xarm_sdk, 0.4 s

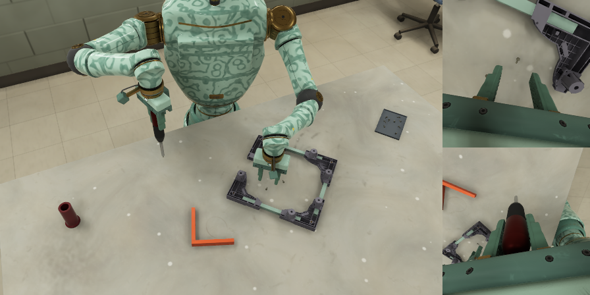R 521 -199 282, 0 0 -100, -80 -60 0, 32. L 584 152 48, -1 -1 -100, -36 -93 1, 45. Base. Camera 1340 -66 1086, -66 5 -75, 7 100 0
right.set_servo_cartesian([521.0, -198.5, 282.1, 179.9, 0.2, -53.0])
right.set_gripper_position(244)
left.set_servo_cartesian([583.8, 151.6, 47.7, 179.6, 0.3, -21.2])
left.set_gripper_position(350)
base.move(0.0, 0.0, 0.0)

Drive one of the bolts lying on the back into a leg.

right.set_servo_cartesian([520.7, -198.5, 283.1, 179.9, 0.2, -53.0])
right.set_gripper_position(0)
left.set_servo_cartesian([584.3, 151.5, 44.0, 180.1, 0.0, -21.3])
base.move(0.0, -0.1, 0.0)
